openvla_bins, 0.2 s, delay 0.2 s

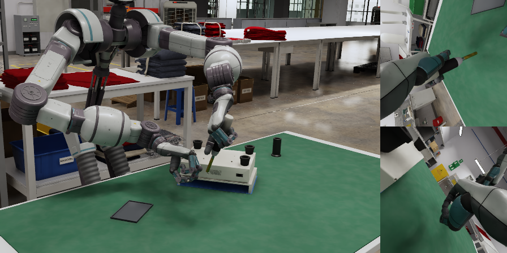R -5 202 1692, 21 93 -31, 87 -33 -38, 0, tips 24 50 133, 28 66 135, 9 54 85. L 154 67 1521, 61 79 -3, 61 -44 66, 0, tips 85 -118 98, 31 -49 98, 7 -50 89. Base. Camera 715, 3 -97 -26

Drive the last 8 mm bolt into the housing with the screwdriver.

130 122 129 107 110 122 1 128 128 128 128 128 128 128 128 128 128 128 128 128 128 128 0 128 128 128 128 128 128 128 128 128 128 128 128
